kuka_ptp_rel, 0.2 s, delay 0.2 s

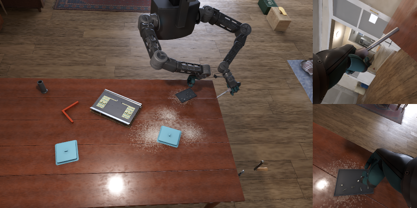R joints 80 8 -102 83 100 -90 -86, 407 -1 70, 24 -35 -91, -93 18 -32, 3, tips 17 34 107, 18 60 108, 7 44 74, -10 40 66. L joints 67 59 -97 110 -14 -59 74, 617 279 119, 58 37 -73, -82 31 -49, 0, tips 36 -63 103, 19 -35 71, 6 -34 71, -9 -30 65. Torso joints 398. Base. Camera 1391 -763 1419, -53 27 -80, 35 93 8

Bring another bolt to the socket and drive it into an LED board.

R: PTP_REL {A1 0.44, A2 3.40, A3 -0.39, A4 4.16, A5 -4.29, A6 3.74, A7 17.45}
R: GRIP(3.1)
